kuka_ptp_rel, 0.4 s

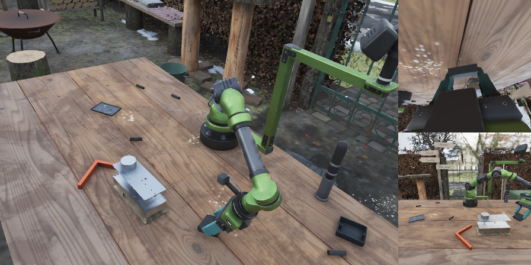R joints -44 59 28 65 -82 109 -69, 334 358 54, 20 -51 -84, 93 37 0, 57. Camera 760 763 756, -53 -63 -56, -79 60 7

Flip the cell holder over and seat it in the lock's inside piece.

PTP_REL {A1 18.10, A2 -8.83, A3 13.42, A4 17.77, A5 9.64, A6 -17.27, A7 12.43}
GRIP(47.4)
